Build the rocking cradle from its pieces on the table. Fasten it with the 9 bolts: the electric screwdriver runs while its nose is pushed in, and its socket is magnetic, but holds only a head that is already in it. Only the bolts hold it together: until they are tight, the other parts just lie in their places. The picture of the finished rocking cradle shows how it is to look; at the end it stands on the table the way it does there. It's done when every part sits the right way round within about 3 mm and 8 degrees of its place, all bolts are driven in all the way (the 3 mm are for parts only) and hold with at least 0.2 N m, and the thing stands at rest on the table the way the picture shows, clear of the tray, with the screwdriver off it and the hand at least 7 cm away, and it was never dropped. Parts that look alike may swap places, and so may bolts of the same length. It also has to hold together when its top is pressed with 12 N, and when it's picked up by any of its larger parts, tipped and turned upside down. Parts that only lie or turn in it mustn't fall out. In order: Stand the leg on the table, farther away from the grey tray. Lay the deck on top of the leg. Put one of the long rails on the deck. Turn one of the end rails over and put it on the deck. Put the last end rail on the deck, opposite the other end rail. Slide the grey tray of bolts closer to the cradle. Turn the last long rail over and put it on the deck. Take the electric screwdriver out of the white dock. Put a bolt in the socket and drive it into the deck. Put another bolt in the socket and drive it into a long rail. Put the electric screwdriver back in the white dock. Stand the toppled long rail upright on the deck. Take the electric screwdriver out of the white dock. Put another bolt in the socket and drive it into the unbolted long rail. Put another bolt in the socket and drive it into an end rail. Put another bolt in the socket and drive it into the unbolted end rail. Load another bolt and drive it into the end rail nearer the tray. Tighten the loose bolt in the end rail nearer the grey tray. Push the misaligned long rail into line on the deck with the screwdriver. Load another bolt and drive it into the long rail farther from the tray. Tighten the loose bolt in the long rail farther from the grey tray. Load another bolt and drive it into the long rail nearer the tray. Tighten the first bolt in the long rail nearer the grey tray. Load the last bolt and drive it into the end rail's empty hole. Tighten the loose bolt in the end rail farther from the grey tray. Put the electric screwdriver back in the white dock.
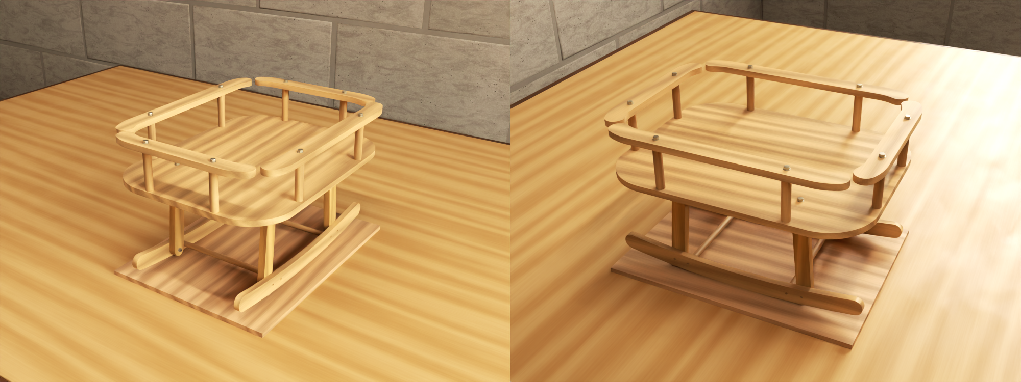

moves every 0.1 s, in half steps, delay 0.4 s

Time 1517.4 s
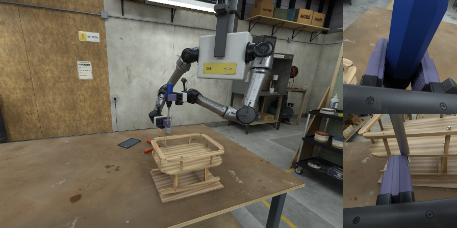C515 R495575479553501415415499447000e484543592 L490534477413500451451504587032e604557471

hold
hold
hold
hold
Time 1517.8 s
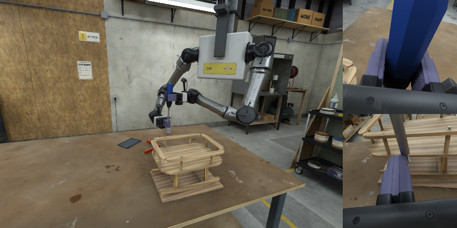C515 R495575479553502415415499447000e484543592 L490534477413500451451504587032e604557471

hold
hold
hold
hold
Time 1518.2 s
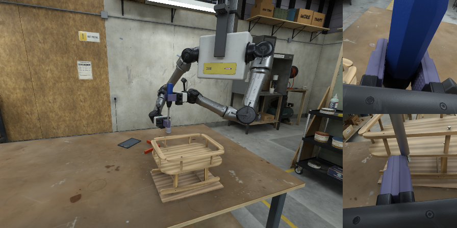C515 R495575479553502415415499447000e484543592 L490534477413500451451504587032e604557471

hold
hold
hold
hold
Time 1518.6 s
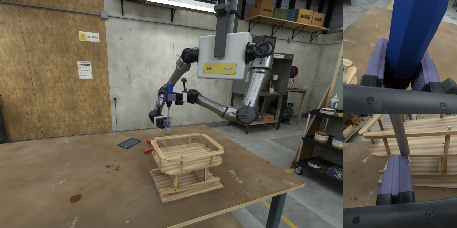C515 R495575479553502415415499447000e484543592 L490534477413500451451504587032e604557471

hold
hold
hold
hold
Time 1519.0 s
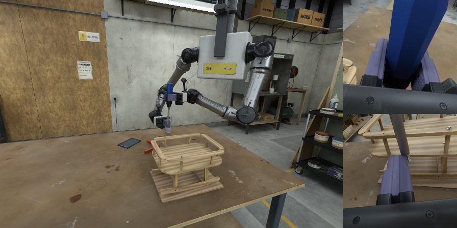C515 R495575479553502415415499447000e484543592 L490534477413500451451504587032e604557471

hold
hold
hold
hold
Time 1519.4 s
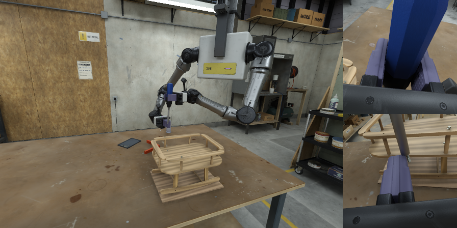C515 R495575479553502415415499447000e484543592 L490534477413500451451504587032e604557471

hold
hold
hold
hold
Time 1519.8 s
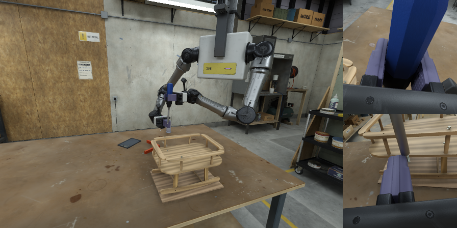C515 R495575479553502415415499447000e484543592 L490534477413500451451504587032e604557471

hold
hold
hold
hold
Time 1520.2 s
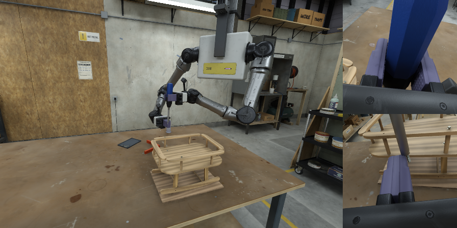C515 R495575479553502415415499447000e484543592 L490534477413500451451504587032e604557471

hold
hold
hold
hold
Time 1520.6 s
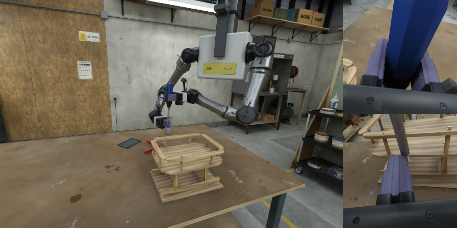C515 R495575479553502415415499447000e484543592 L490534477413500451451504587032e604557471

hold
hold
hold
hold
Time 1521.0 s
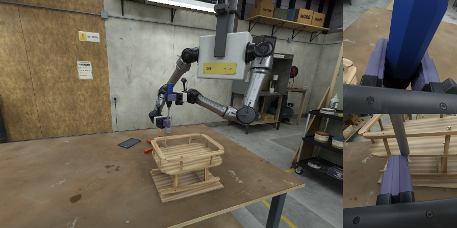C515 R495575479553502415415499447000e484543592 L490534477413500451451504587032e604557471

hold
hold
hold
hold
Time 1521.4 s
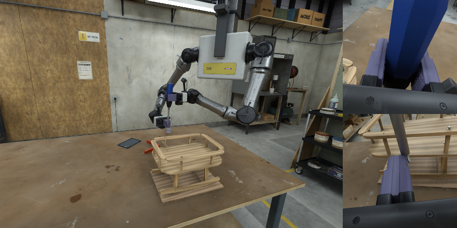C515 R495575479553502415415499447000e484543592 L490534477413500451451504587032e604557471

hold
hold
hold
hold
